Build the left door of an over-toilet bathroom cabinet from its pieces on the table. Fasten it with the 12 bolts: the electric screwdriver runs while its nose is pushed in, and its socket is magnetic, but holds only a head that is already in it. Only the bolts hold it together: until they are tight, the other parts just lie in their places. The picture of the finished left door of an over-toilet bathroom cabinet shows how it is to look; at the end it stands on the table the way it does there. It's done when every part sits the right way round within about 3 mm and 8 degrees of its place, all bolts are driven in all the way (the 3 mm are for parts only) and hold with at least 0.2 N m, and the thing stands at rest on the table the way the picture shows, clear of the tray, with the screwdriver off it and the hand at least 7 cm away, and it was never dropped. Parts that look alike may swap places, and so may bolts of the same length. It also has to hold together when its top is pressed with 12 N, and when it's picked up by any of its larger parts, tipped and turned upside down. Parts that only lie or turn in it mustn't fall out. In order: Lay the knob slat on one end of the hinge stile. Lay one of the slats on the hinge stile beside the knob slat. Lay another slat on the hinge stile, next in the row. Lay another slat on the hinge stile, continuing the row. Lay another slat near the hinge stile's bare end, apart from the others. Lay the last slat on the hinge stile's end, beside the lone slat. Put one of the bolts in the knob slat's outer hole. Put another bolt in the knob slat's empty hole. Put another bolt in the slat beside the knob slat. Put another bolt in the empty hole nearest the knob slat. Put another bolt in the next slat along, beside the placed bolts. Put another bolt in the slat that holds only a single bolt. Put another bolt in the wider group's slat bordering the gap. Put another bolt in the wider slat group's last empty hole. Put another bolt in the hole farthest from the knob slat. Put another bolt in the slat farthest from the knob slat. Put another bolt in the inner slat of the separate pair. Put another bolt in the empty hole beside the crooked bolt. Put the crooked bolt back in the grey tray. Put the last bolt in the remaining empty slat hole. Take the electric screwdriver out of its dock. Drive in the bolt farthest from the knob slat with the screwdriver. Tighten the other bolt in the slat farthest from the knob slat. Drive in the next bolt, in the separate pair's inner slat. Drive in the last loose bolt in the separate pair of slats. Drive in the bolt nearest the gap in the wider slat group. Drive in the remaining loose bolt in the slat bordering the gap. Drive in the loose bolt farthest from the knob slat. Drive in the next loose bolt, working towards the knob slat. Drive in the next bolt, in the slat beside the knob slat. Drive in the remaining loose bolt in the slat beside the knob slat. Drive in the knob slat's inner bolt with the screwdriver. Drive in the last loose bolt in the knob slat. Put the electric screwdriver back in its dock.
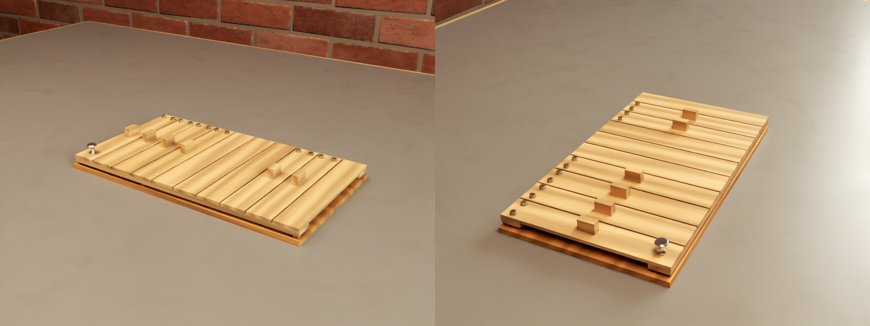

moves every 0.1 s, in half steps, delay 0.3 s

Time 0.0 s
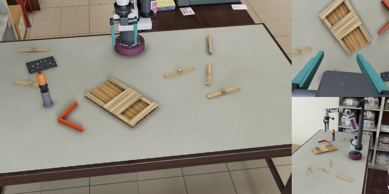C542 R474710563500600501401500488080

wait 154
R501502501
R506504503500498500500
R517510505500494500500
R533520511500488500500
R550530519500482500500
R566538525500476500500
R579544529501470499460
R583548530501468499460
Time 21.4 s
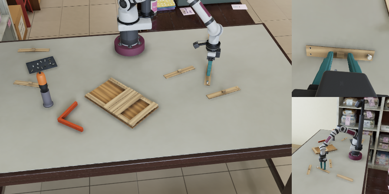C542 R577781600498600501479500402034

hold
R500500500500500500466
hold
hold
hold
hold
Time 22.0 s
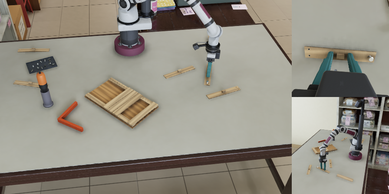C542 R577783600499600501479500402032

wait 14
R500498500
R500492500
R497480497
R493464490
R479454475500502500500
R457454452501506501500
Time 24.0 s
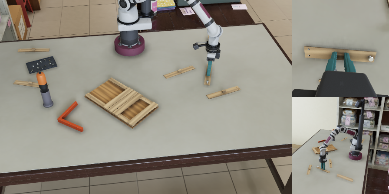C542 R577782600499600500479500402017

R436460436501508501500
R428470431500508500500
R422476431499510501500
R415480433500510503500
R411484437500510503500
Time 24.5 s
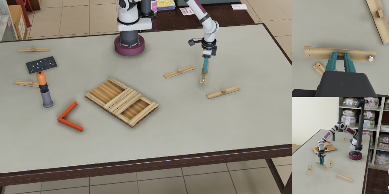C542 R568771591499600501475501403017

R410486442499510501500
R409488446499510501500
R406488452500510503500
R402490456499510504500
R399492459499510504500
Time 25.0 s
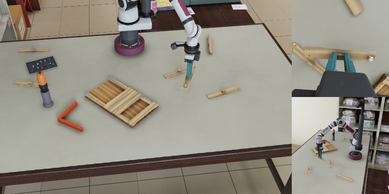C542 R546766574500600502467501406017

R398494463499510501500
R395496469499510501500
R393496475500510503500
R393498480500510503500
R393498486500510503500
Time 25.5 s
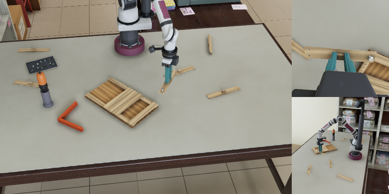C542 R520763563500600501458501409017

R392498493500512503500
R391500500500512503500
R393502505500510503500
R393504510500510503500
R393506519500512503500
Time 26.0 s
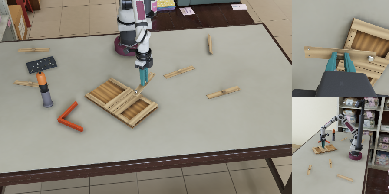C542 R491763558500600501450501414017

R395508526500512503500
R397512530500510503500
R399518533502510504500
R404526539503512503500
R419534537501510501500
